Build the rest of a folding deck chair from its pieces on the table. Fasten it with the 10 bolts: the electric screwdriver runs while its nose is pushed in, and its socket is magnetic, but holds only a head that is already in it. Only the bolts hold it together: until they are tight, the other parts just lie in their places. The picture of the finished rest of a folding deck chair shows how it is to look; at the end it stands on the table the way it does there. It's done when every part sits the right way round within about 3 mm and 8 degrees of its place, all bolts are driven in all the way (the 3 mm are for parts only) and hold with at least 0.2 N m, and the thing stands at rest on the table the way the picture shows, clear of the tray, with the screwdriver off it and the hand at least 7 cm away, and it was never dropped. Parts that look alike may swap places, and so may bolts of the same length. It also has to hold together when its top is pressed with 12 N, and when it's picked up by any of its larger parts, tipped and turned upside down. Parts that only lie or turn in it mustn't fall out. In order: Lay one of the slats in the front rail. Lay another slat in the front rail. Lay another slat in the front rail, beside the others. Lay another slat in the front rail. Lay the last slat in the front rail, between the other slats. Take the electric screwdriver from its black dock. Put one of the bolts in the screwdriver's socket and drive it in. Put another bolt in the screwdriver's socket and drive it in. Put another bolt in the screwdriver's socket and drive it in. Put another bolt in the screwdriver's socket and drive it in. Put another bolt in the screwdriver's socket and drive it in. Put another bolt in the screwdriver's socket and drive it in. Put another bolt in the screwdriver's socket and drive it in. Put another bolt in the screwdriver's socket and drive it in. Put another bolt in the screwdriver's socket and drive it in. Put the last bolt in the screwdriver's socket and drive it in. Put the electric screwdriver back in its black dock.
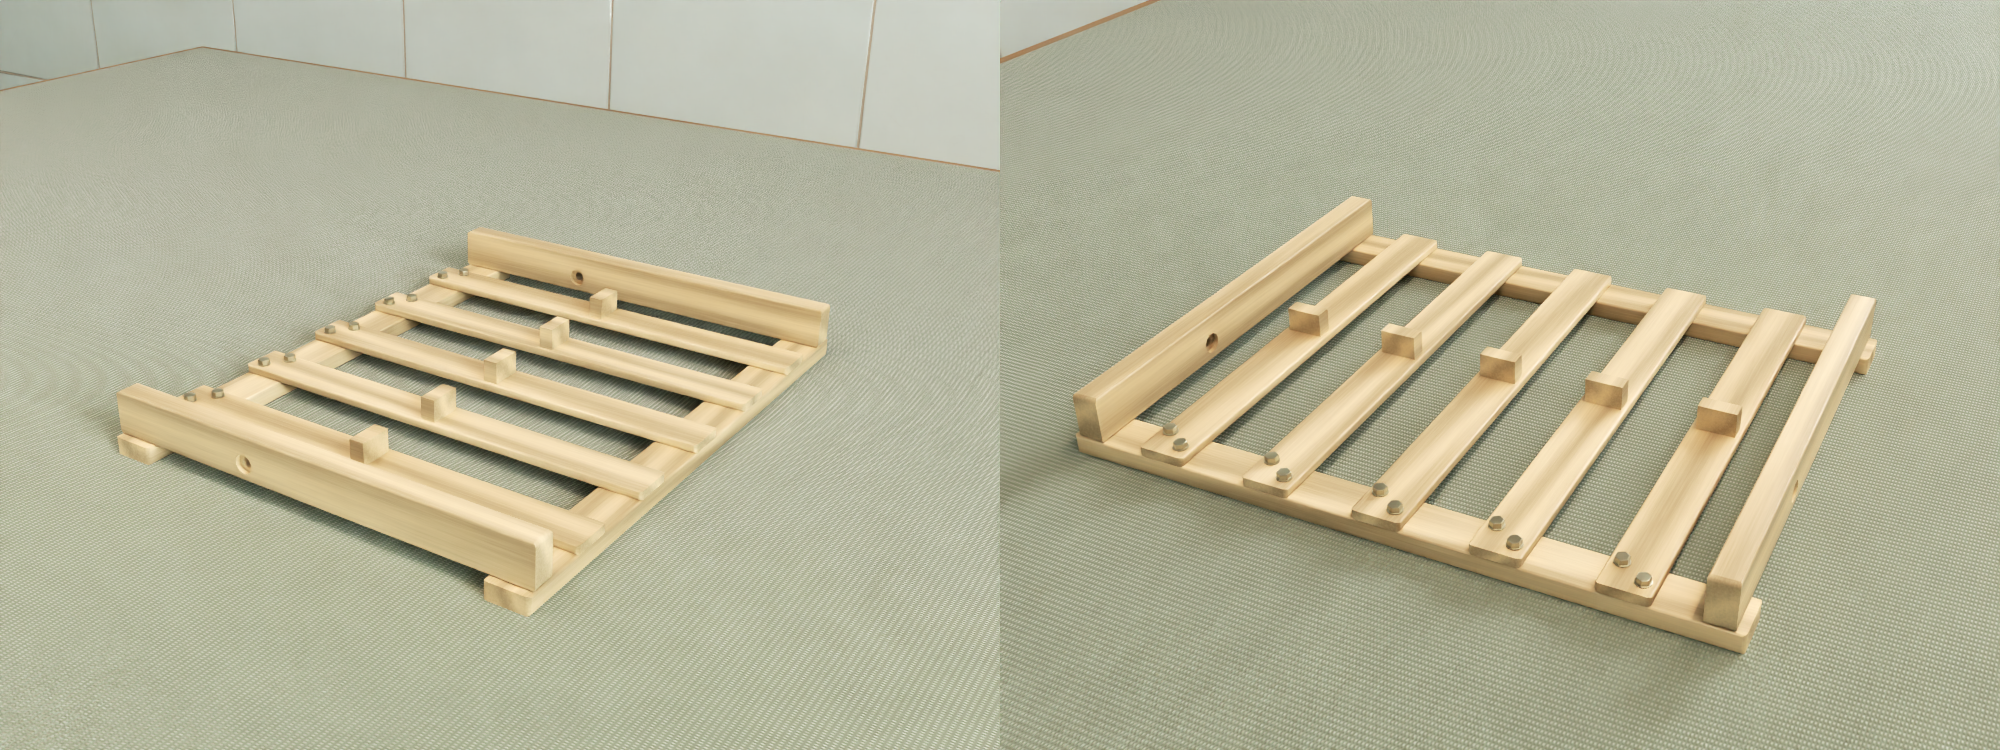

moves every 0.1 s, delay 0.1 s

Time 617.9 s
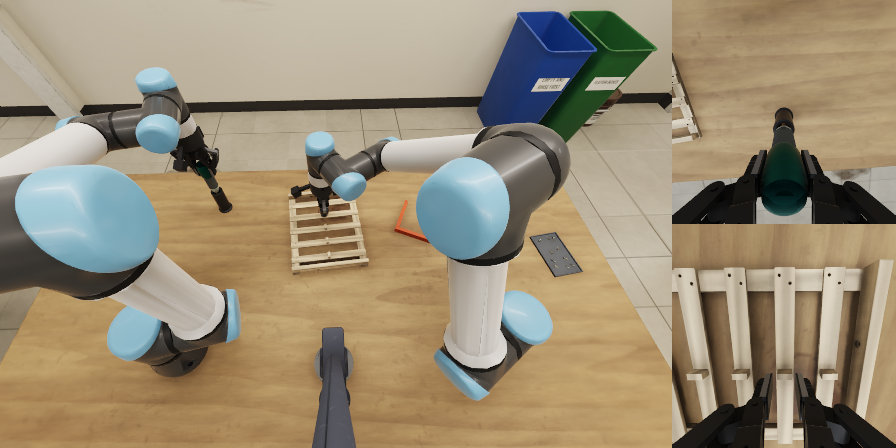C558 R489700391500600500488500599024 L398664402500600500400500505037

R546493512500504499500 L500467499
R549499512500504499500 L499469499
R551500514500505498500 L499468501
R550500514500505498500 L503472500500501500500
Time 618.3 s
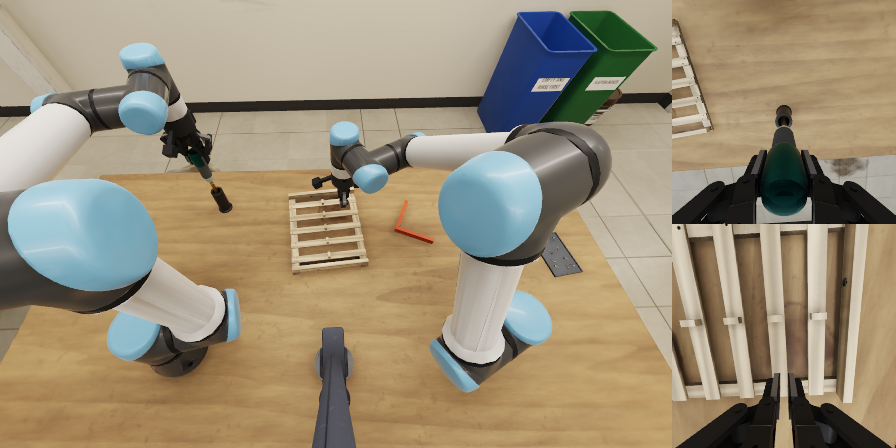C558 R507696396501600500493500600008 L398650401500600500400500505037

R549499514500504498500 L513478497499504500500
R548500515500504498500 L525485493500507500500
R550500516500505498500 L536493490500511500500
R552500516500505498500 L544498488500513500500
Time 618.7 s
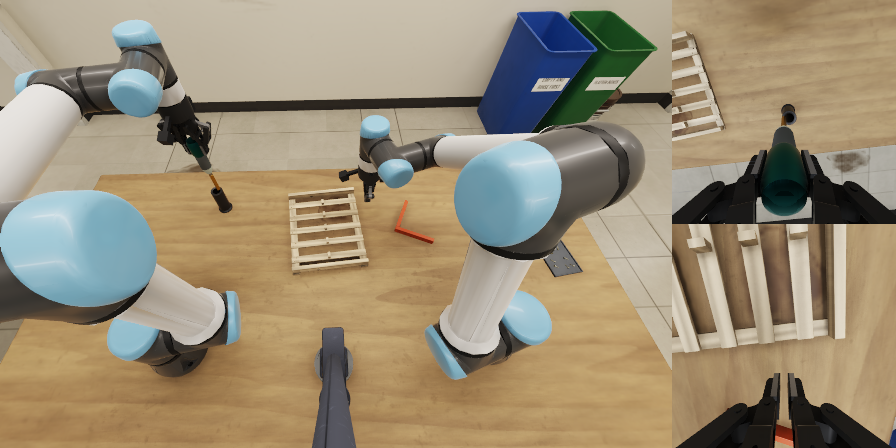C558 R528696402503600499500501600008 L403641400500600499401500511037

R548498516500504498500 L547500488500514500500
R549498515500504498500 L549500488500515499500
R549499512500504498500 L548501488500515499500
R550499510500505498500 L547501488500514499500
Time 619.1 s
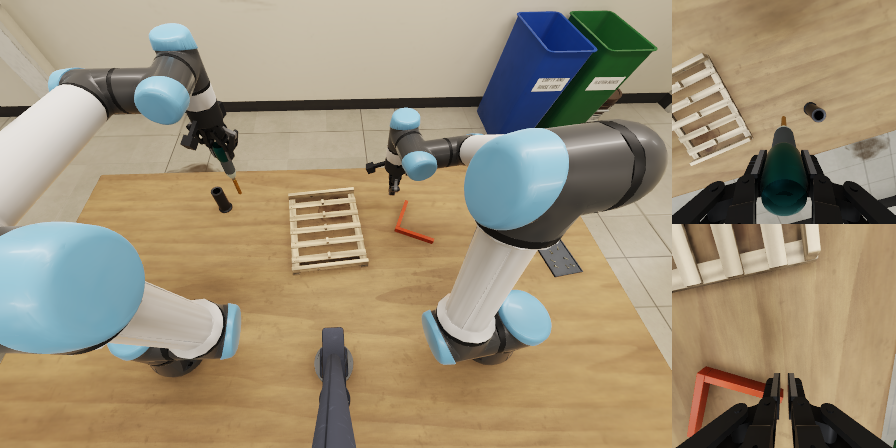C558 R550696409504600499507501600008 L423641395500600500405500531037

R551498507500505498500 L548502489500514499500
R551498501500505498500 L549503489500515499500
R551497495500505497500 L549502487500515500500
R550496489500505497500 L548500486500514500500
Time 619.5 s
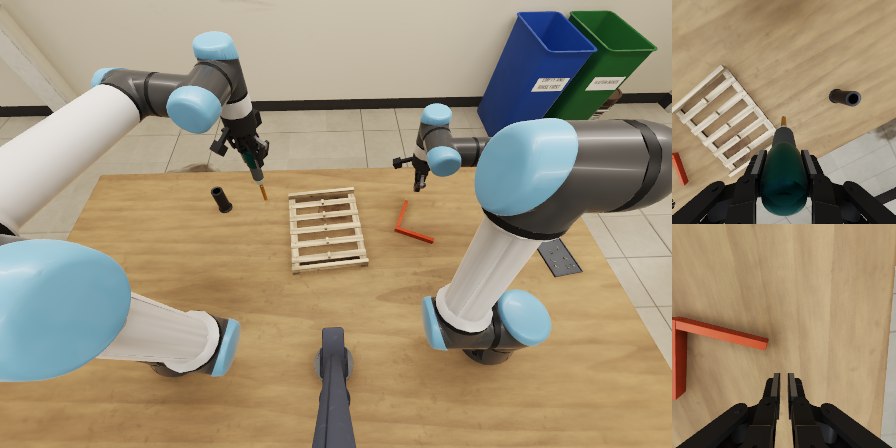C558 R572695412506600498514501599008 L445642390500600500414500552037

R551498485499505498500 L550499486499515499500
R549499483499505498500 L548498487499515499500
R551499482499505498500 L548498488500515499500
R552499482500505498500 L547499488500514499500
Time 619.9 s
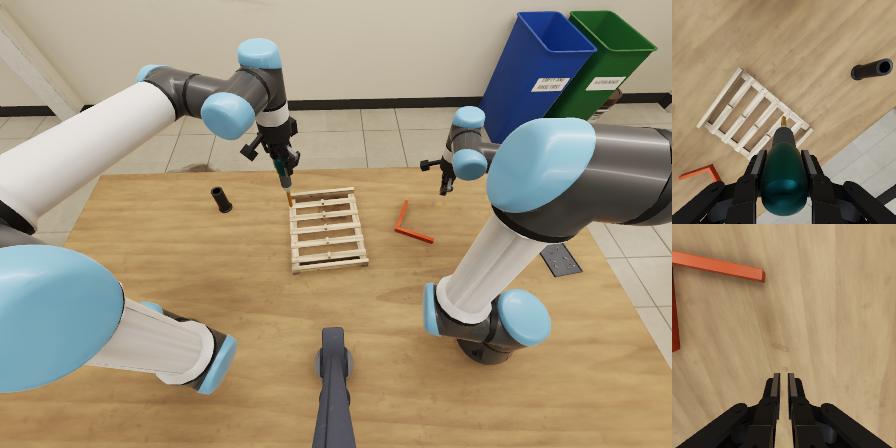C558 R594694406508600497522501598008 L466642384499600499428500569037

R550500483500505498500 L547500488500514499500
R550501482499505497500 L547501488500514499500
R549503481499505497500 L546501489500514500500
R546503479499506498500 L540501491500512500500
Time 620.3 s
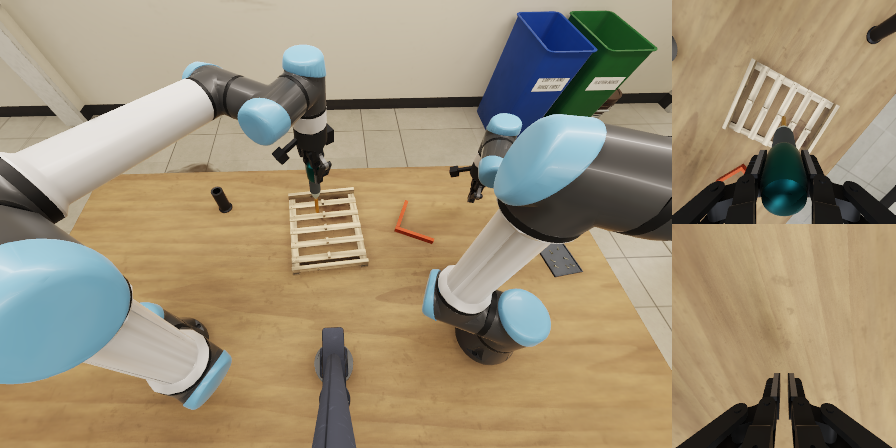C558 R616694398510599496529501596008 L487643378500600499445500583037

R544500476499506498500 L534500492500510499500
R543499473499506498500 L528499494500508499500
R540499470499505497500 L519499496500506499500
R538500467499506497500 L511500497500504499500
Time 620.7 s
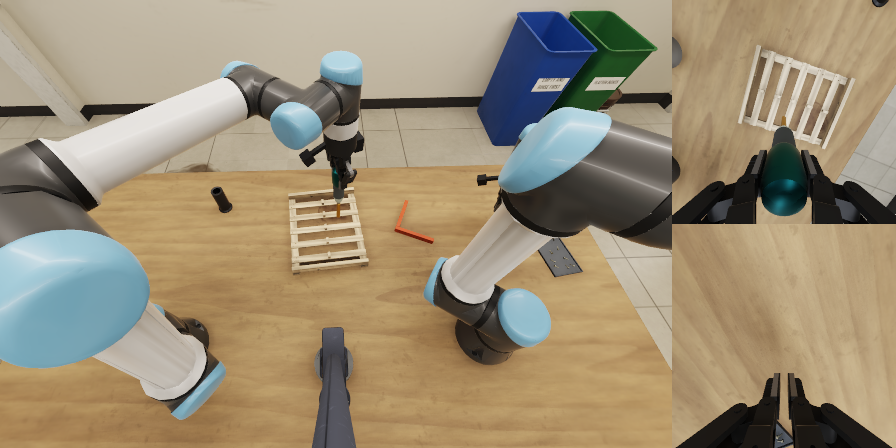C558 R636695388512599495537501593008 L502643375499600499459500591037

R535500464499506498500 L505499499
R533501462498506498500
R533501459498506497500
R531501458499506497500
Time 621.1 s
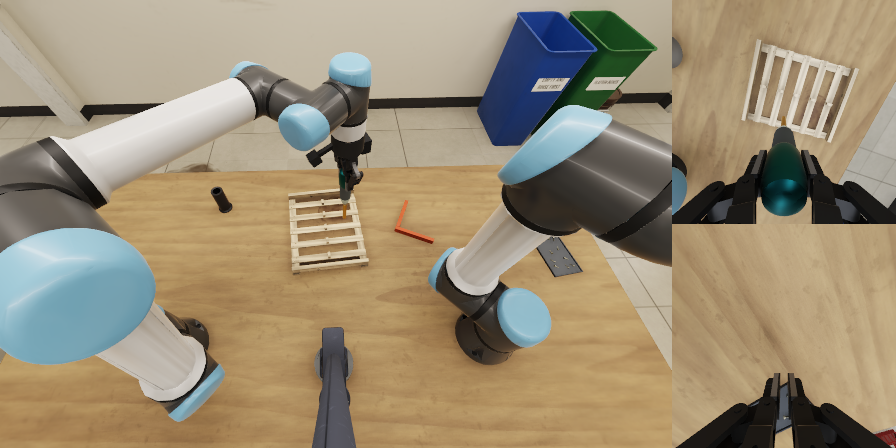C558 R652695373513599493545501589008 L505643374500600499462501592037

R530499458499506498500
R528499459498506498500
R527501459498506498500
R525505464498505498500
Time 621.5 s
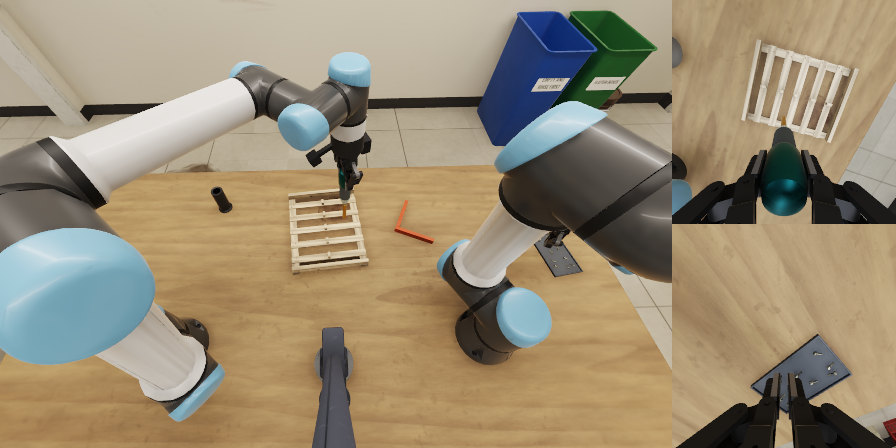C558 R665695354515598490553500585008 L505643374500600499462501592037

R520512472498504498500
R513516482
R506515492499501499500
R502511498
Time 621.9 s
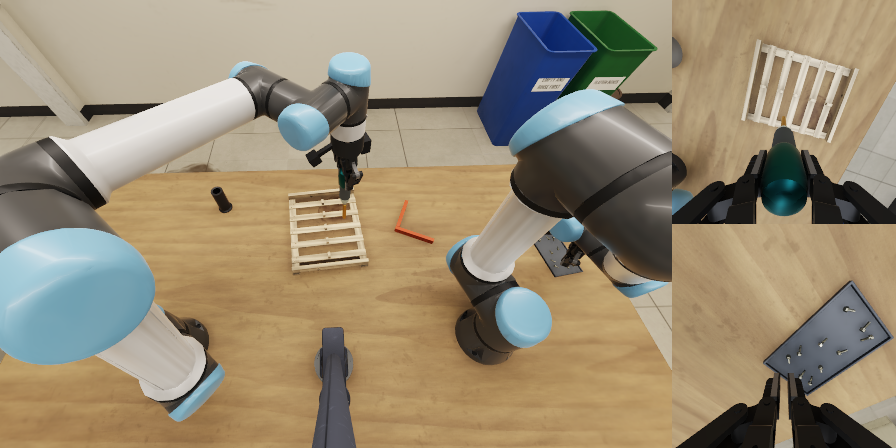C558 R673699342516598488558501581008 L505643374500600499462501592037

hold
hold
R500500500
hold
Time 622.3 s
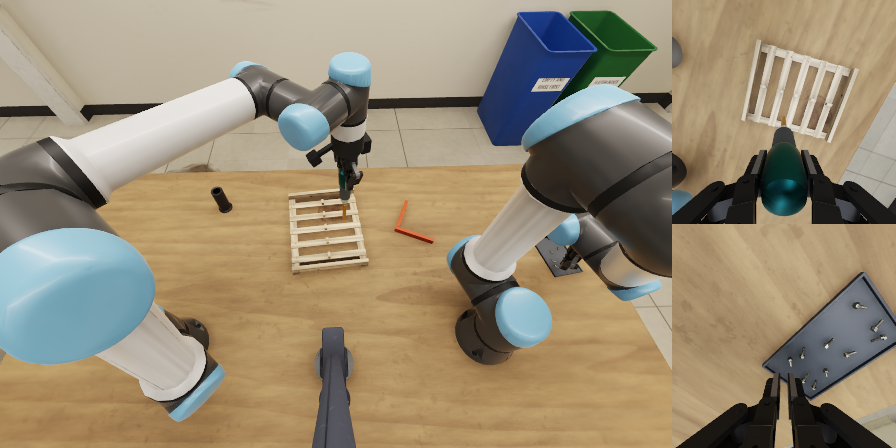C558 R674702341516598487558501581008 L505643374500600499462501592037

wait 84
R501500501500499500500
R503502501500497500500
R504503502500495500500
R503504502500495500500
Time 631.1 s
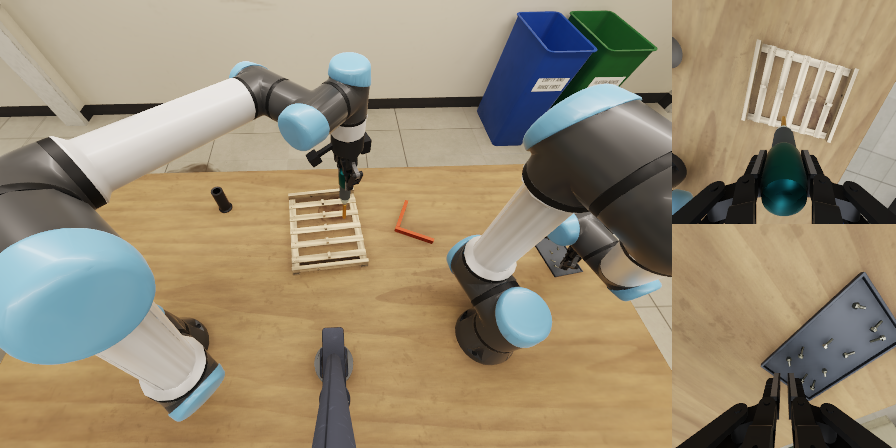C558 R675703342517598488556501583008 L505643374500600499462501592037

R502504502500495500500
R502505502500495500500
R502505502500496500500
R502504501500497500500
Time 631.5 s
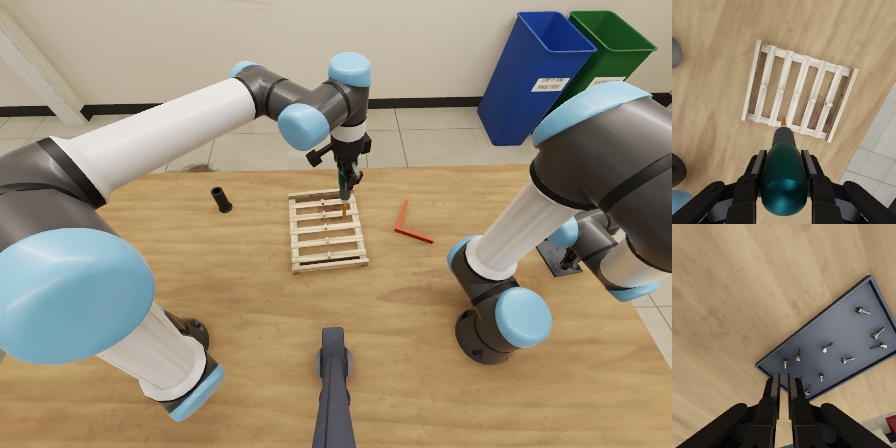C558 R676704342518598489550501586008 L505643374500600499462501592037

R501503500
R500503499
R500503500
R500503500
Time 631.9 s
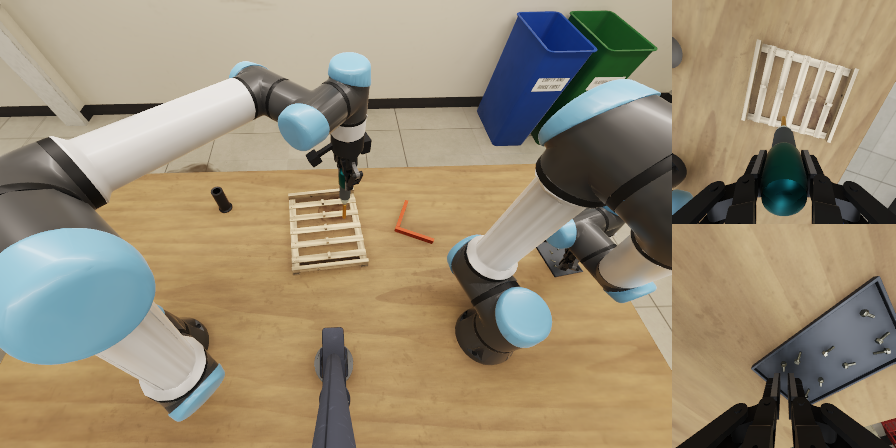C558 R676706343518598489548501588008 L505643374500600499462501592037

R500503500
R500503500
R500502500
hold
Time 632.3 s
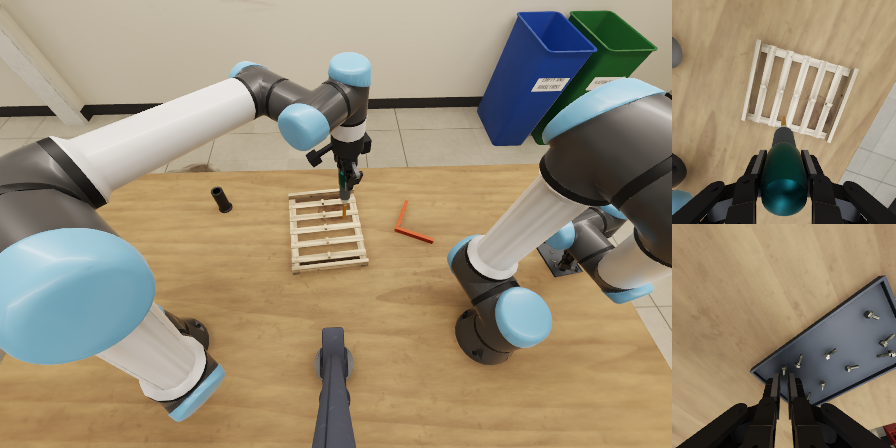C558 R676707343518598489548501588008 L505643374500600499462501592037

R500501500
hold
R500502499
hold
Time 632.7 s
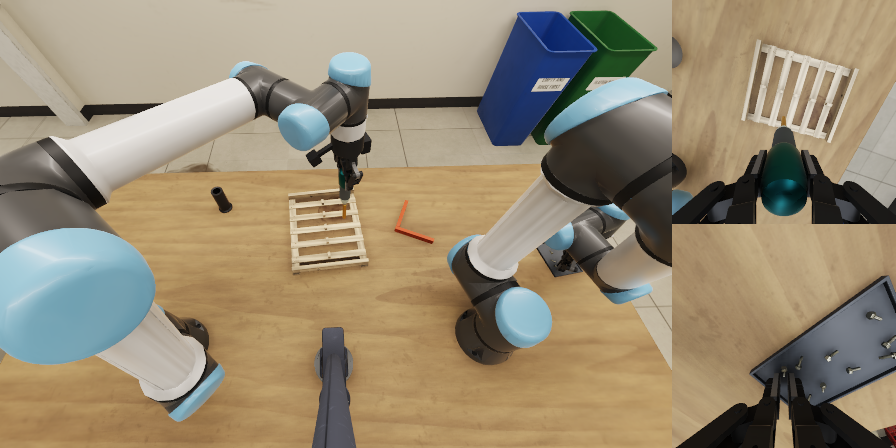C558 R676708343518598489548501588008 L505643374500600499462501592037

R499502500
R500500500
hold
hold
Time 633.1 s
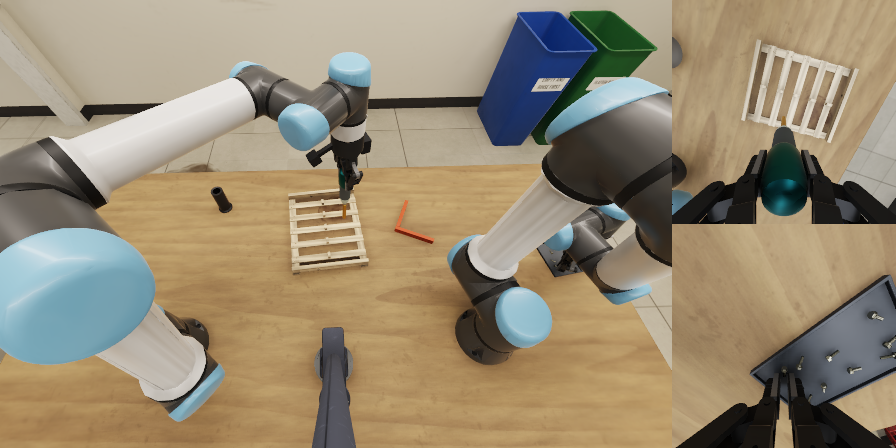C558 R676708342518598489548501588008 L505643374500600499462501592037

hold
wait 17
R500500500500500500492
hold
hold
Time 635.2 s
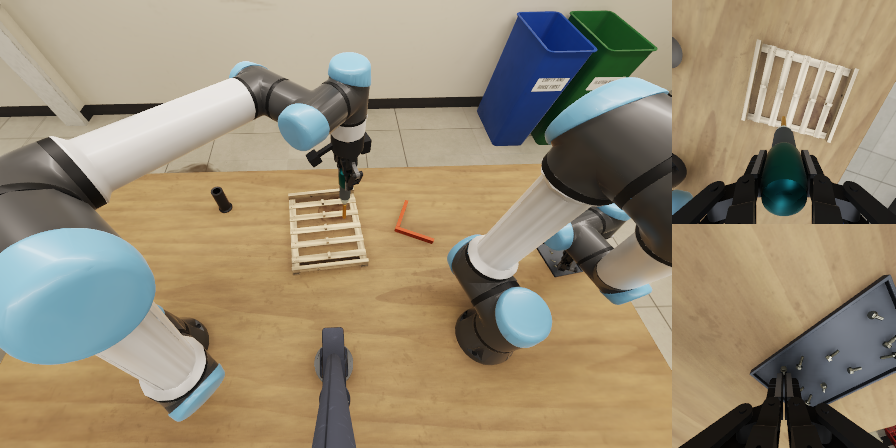C558 R676708342518598489548501588002 L505643374500600499462501592037

hold
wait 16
R499493500
R499484501
R499475502501499500500
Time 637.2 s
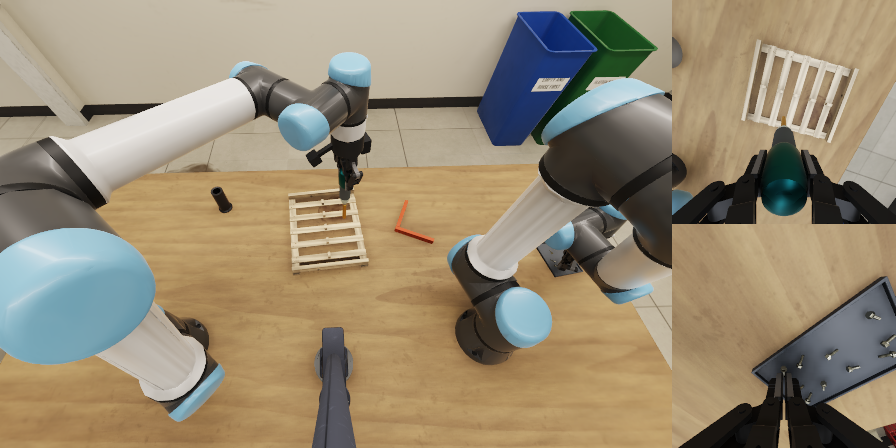C558 R676705343518598489548501588002 L505643374500600499462501592037

R497471502501499501500
R482475505502495505500
R464483509504490510500
R453491512505487513500
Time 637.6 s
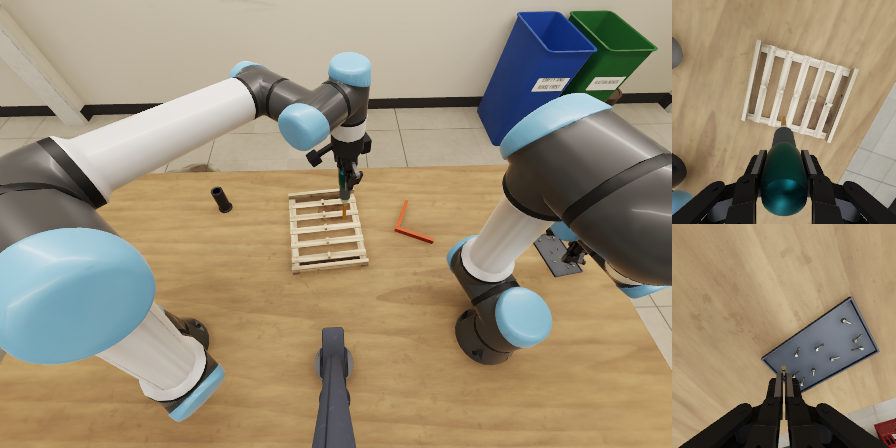C558 R670695344514599493543500590002 L505643374500600499462501592037

R450497513505487515500
R449500514505486516500
R452501514504486515500
R451500513503486516500
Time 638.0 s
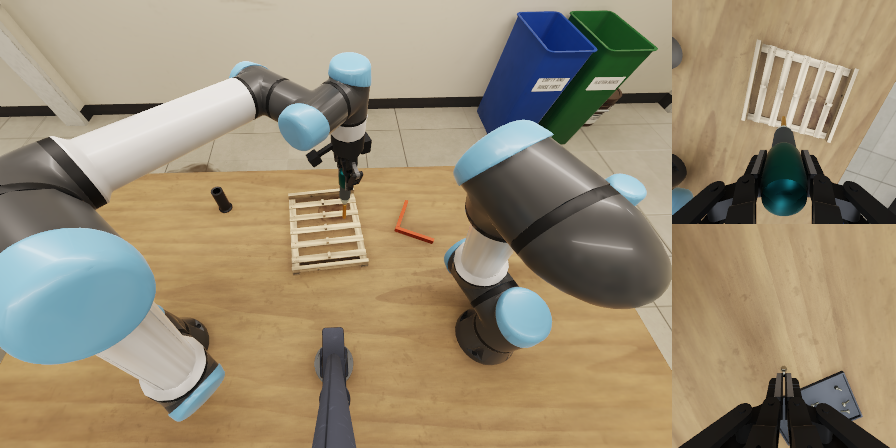C558 R646694351492600501521500598002 L505643374500600499462501592037

R451500512502486516500
R449500512502486516500
R449500513501486516500
R447500512500486517500
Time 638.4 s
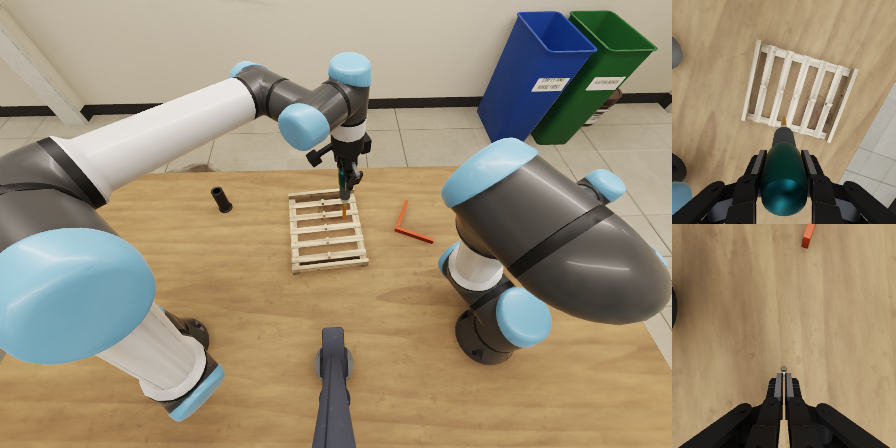C558 R627693355473596500503501600002 L505643374500600499462501592037

R448501511499486516500
R449500512499486516500
R449500513498486516500
R450500513497487516500
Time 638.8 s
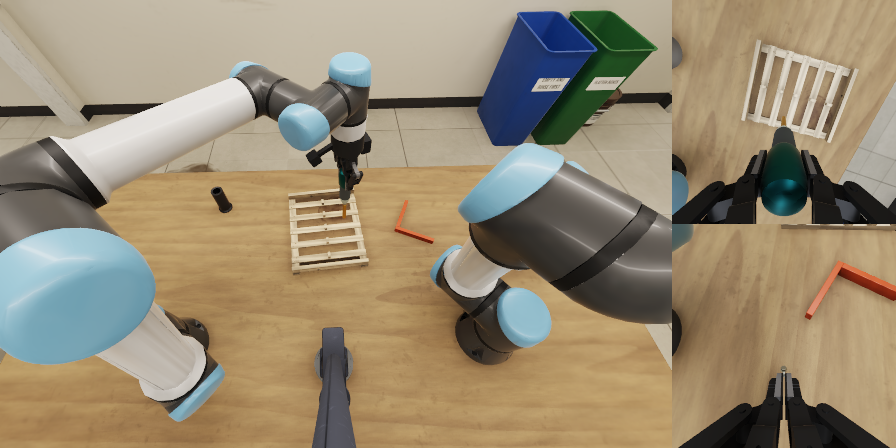C558 R605693360454588490481501598002 L505643374500600499462501592037

R449501512496487516500
R449501512496487515500
R449500513495487515500
R450500513494486515500
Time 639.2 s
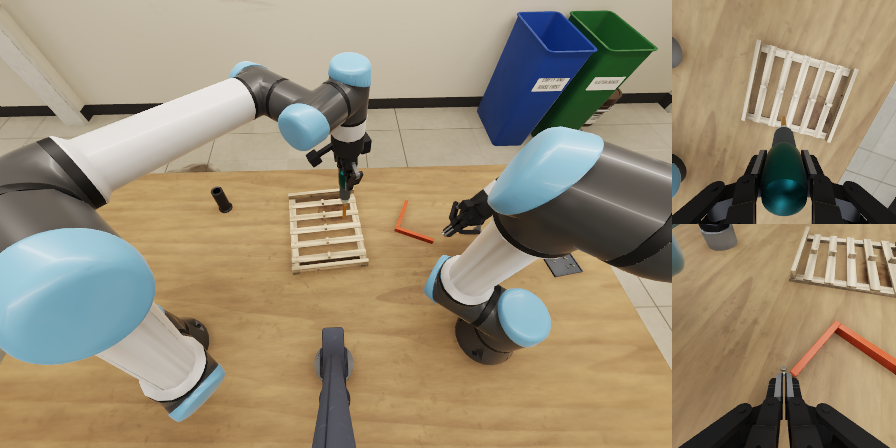C558 R583693365440576474461501592002 L505643374500600499462501592037

R452500511494487515500
R451500511493487514500
R451499513492487513500
R452499513491487513500 L507499500
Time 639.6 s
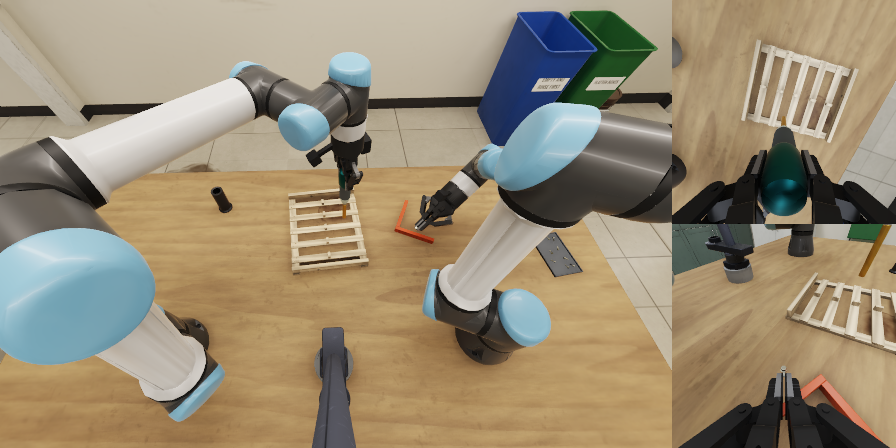C558 R562693370435560453442501582002 L505643374500600499462501592037

R455501511491488512500 L516499499
R461506509492490510500 L527500498
R469510506493493508500 L536500496
R480512504495496505500 L542501496
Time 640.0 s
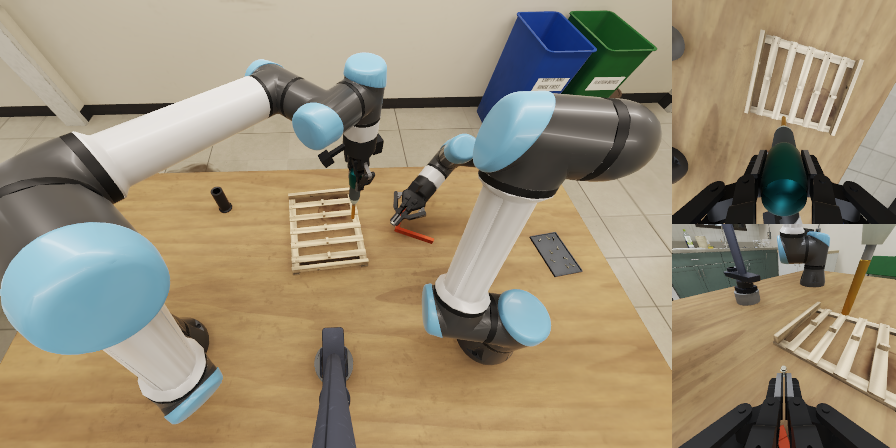C558 R544693375437543436429501570002 L514643374500600499462500592037

R490513501498498503500 L546501496
R497509500 L543501497
L537501497500500500500
R500501501 L527504498
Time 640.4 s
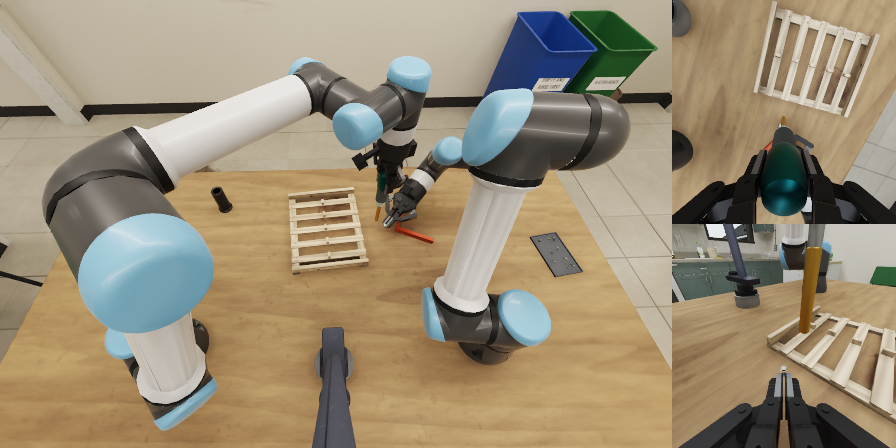C558 R540698375437538432427500568002 L532644372499600499462500592037

L520508498
L512511500
L506513500
L501509500
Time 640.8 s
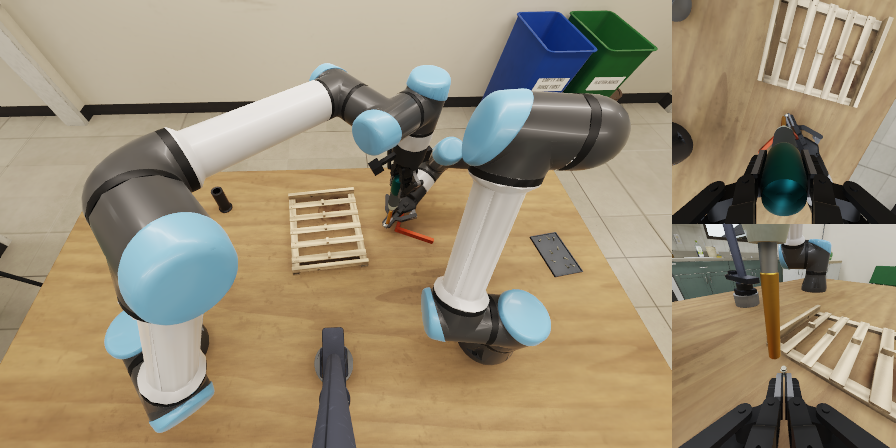C558 R540698375437539433427500568002 L540648372499600499462500592037

hold
hold
hold
hold
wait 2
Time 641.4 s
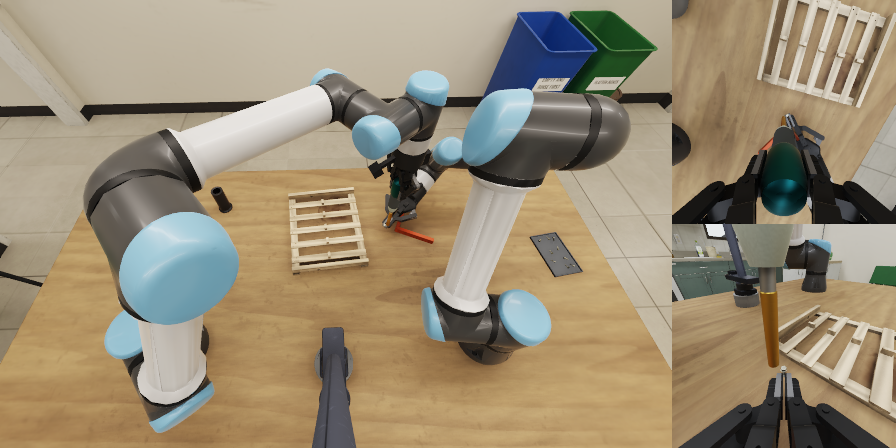C558 R540698375437539433427500568002 L540650371499600499462500592037

hold
hold
hold
hold
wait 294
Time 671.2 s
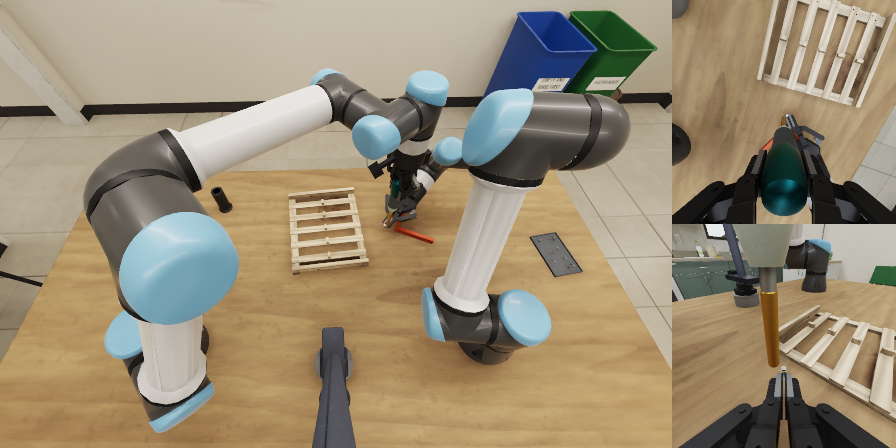C558 R540698375437539433427500568002 L540650371499600499462500592037

L498498501
L496498503
L495498504
L496499503
R501499500 L498500502
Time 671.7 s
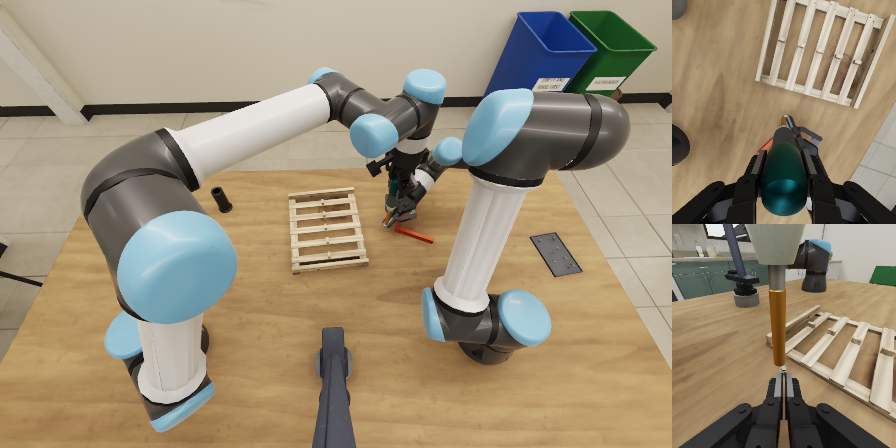C558 R540698375437539433427500568002 L538650373499600499462500592037

L499501501
R500500500 L500502501
hold
hold
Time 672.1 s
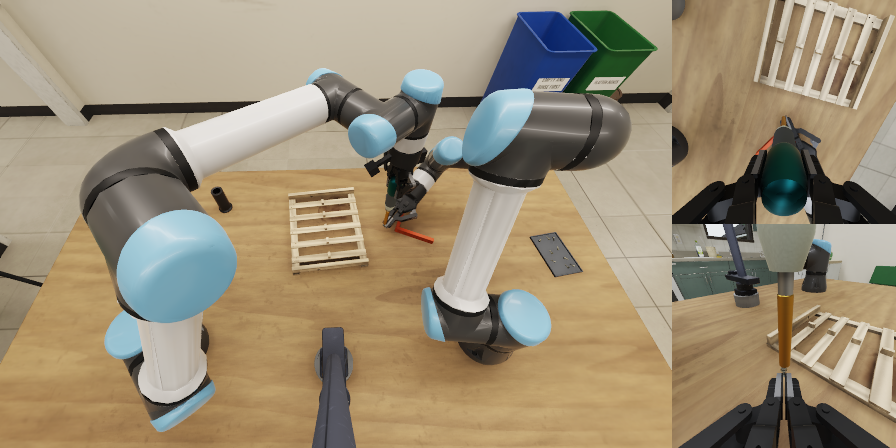C558 R540698375437539433427500568002 L538650373499600499462500592037

hold
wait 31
L500500500
L500501499
L500501499
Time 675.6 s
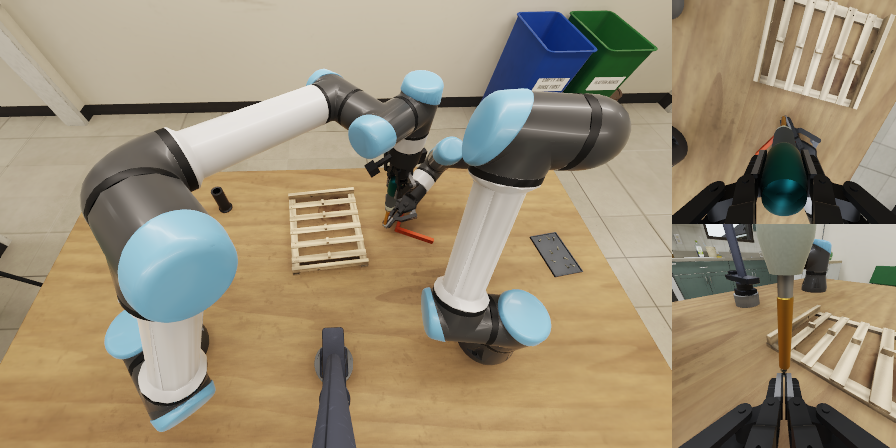C558 R540698375437539433427500568002 L538651373499600499462500592037

L500500500
L500500500
L500501500
L500501500
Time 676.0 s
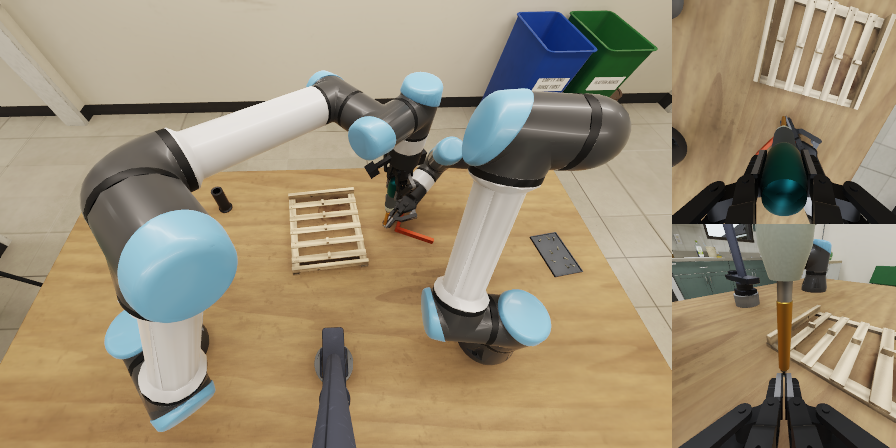C558 R540698375437539433427500568002 L538652373499600499462500592037

L500501500
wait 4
L500500500500498500500
L500500500500496500500
R500499500 L500500500500495500500
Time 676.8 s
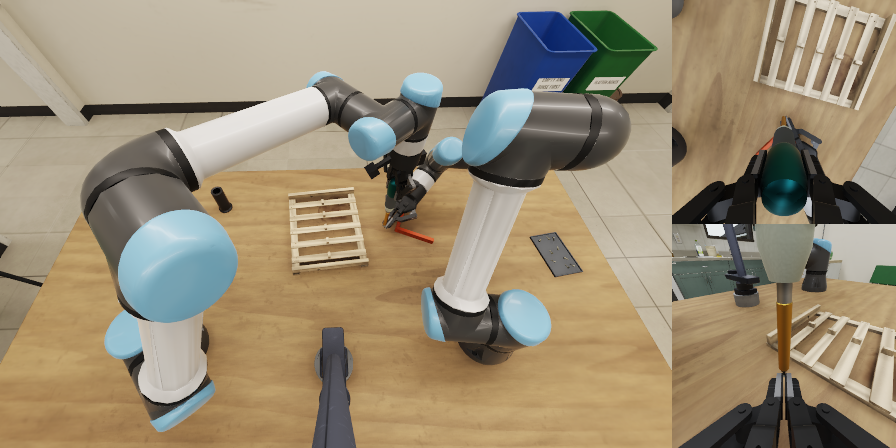C558 R540698375437539433427500568002 L538652373499600499461500592037

L500501500500495500500
L500500500500495500500
L500500500500495500500
L500501500500495500500
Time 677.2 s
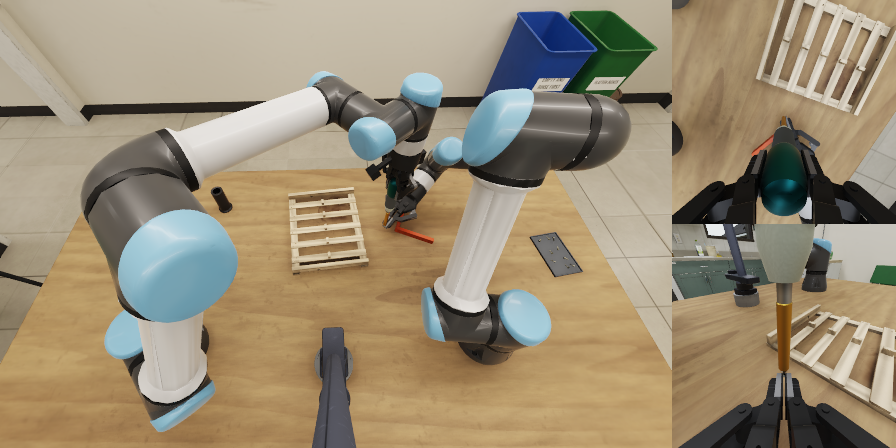C558 R540698375437539433427500568002 L538652373499600499454500589037

L500501500500494500500
L500500500500494500500
L500500500500495500500
L500500500500495500500
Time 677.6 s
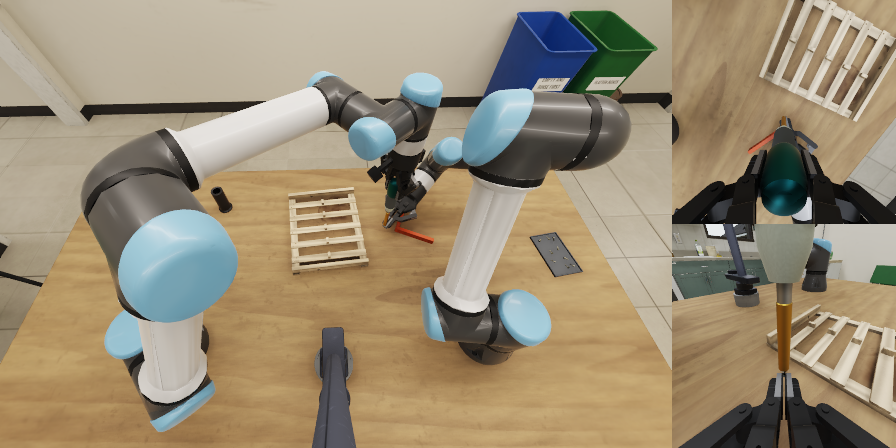C558 R540698375437539433427500568002 L538652373499600499446500584037

L500500500500495500500
L500500500500495500500
L500500500500495500500
L500500500500495500500
